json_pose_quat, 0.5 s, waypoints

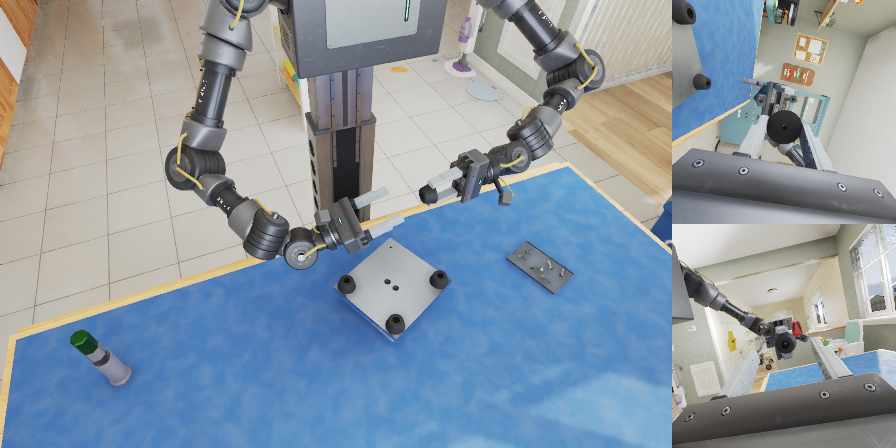R 450 -76 307, 1 95 31, 100 -1 0, 72. L 444 26 309, 17 -98 -2, 0 -2 100, 44. Base. Camera 981 -350 929, -63 18 -75, 31 95 -2
{"right": {"position": [0.450, -0.076, 0.307], "rotation": [0.570, -0.416, -0.415, -0.574], "gripper": 0.072}, "left": {"position": [0.444, 0.026, 0.309], "rotation": [0.696, 0.713, 0.059, 0.063], "gripper": 0.044}, "base": [0.000, 0.000, 0.000]}

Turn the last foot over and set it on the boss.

{"right": {"position": [0.450, -0.040, 0.308], "rotation": [0.570, -0.417, -0.415, -0.574]}, "left": {"position": [0.446, 0.023, 0.312], "rotation": [0.704, 0.705, 0.061, 0.061], "gripper": 0.034}}
